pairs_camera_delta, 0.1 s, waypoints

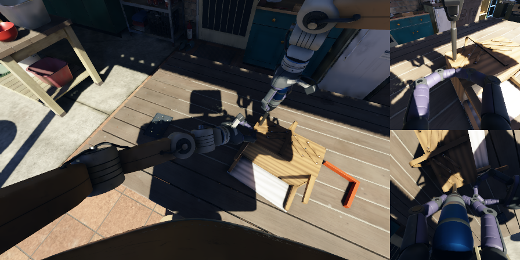R 262 -84 556, 1 58 81, -87 41 -28, 23, tips 0 -21 145, 0 18 145. L 212 -9 615, 80 -16 57, 50 71 -50, 0, tips 0 7 129, 0 -5 130. Base. Head 0 55. Camera 676, 0 -57 -82

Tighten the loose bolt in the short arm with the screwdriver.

R: position x=+0 y=+1 z=+1 rotation rx=+0.4 ry=-0.4 rz=+0.0 grip=-15 thumb thumb_x=+0 thumb_y=+21 thumb_z=-9 index index_x=+0 index_y=-30 index_z=-15 | L: position x=+0 y=+0 z=+0 thumb thumb_x=+0 thumb_y=-3 thumb_z=-2 index index_x=+0 index_y=+4 index_z=-2 | head pan=-0.3 tilt=-0.6
